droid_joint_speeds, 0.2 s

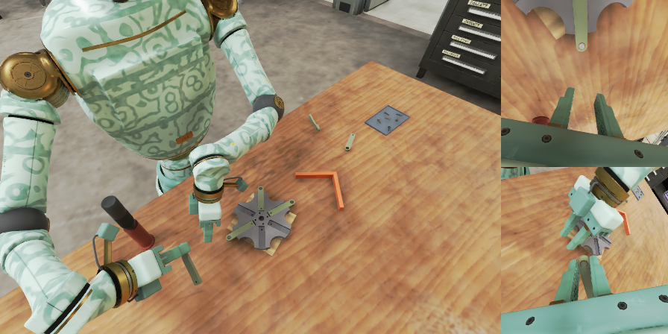R joints 54 38 -30 84 141 -120 -85, 506 -195 194, -17 74 -65, 44 65 63, 17. L joints 58 0 -65 89 77 -102 -13, 457 -120 93, 14 -36 -92, 87 -39 28, 31. Torso joints 294. Base. Camera 772 -174 712, -51 34 -79, 63 77 -7

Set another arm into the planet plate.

[-0.03, -0.03, 0.00, 0.07, -0.03, 0.05, 0.02, 1.00, -0.35, 0.16, 0.01, 0.50, -0.79, 1.07, -1.05, 0.72, 0.000, 0.000, 0.000, 0.00]
